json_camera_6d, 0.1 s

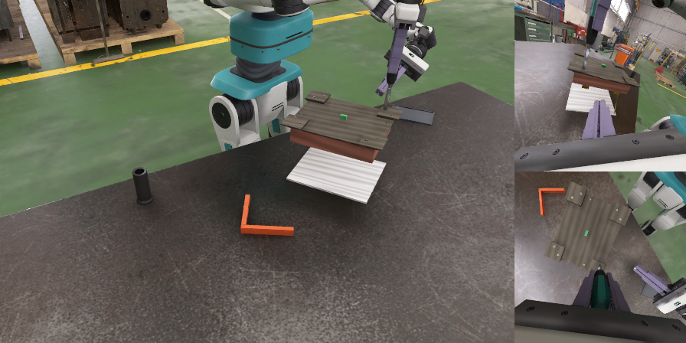R 356 -278 1185, -4 80 60, 22 -57 79, 27. L 381 -249 1387, -64 71 -31, -76 -64 10, 2. Base. Camera 802, 0 -81 -59
{"right": {"position": [0.356, -0.278, 1.185], "rotation": [-0.974, -0.165, 0.152, 0.220, -0.574, 0.789], "gripper": 0.027}, "left": {"position": [0.381, -0.249, 1.387], "rotation": [0.124, -0.298, -0.946, -0.759, -0.643, 0.103], "gripper": 0.002}, "base": [0.000, 0.000, 0.000]}

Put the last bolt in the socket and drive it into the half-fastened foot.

{"right": {"position": [0.356, -0.278, 1.185], "rotation": [-0.975, -0.162, 0.154, 0.220, -0.576, 0.787], "gripper": 0.000}, "left": {"position": [0.371, -0.252, 1.368], "rotation": [0.019, -0.501, -0.865, -0.749, -0.581, 0.320], "gripper": 0.000}, "base": [0.000, 0.000, 0.000]}
